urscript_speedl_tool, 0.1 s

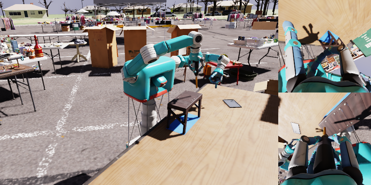R 363 346 1215, 16 97 17, -82 4 57, 28, tips 0 -21 123, 21 0 123, 0 21 122, -20 0 122. L 573 521 1430, -46 74 -49, 75 3 -66, 0, tips 0 6 111, 90 0 114, 0 -6 110, -91 0 113. Base. Camera 722, -1 38 93, 100 2 0

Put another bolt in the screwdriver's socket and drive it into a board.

speedl(in_tool([0.219, -0.014, -0.014, -0.12, 0.56, 0.04]), a=5) # right
rq_move(230) # right
set_thumb([0.000, 0.000, 0.000]) # right
set_index([0.000, 0.000, 0.000]) # right
set_middle([0.000, 0.000, 0.000]) # right
set_ring([0.000, 0.000, 0.000]) # right
speedl(in_tool([0.187, 0.085, 0.016, -0.28, 1.05, -0.26]), a=5) # left
rq_move(244) # left
set_thumb([0.000, 0.010, -0.004]) # left
set_index([0.012, 0.000, -0.007]) # left
set_middle([0.000, -0.014, 0.001]) # left
set_ring([0.000, 0.000, 0.000]) # left
set_base([0.000, 0.000, 0.00])
